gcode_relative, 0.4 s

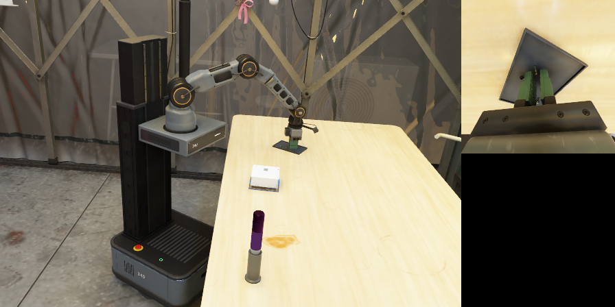R 442 407 775, 0 1 -100, 62 -78 -1, 11. Base. Camera 1255 -1430 1613, -49 77 -41, 83 56 5

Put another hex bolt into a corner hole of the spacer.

G91 G1 X0.2 Y-0.3 Z1.2 A0.0 B0.0 C0.0 S0.0
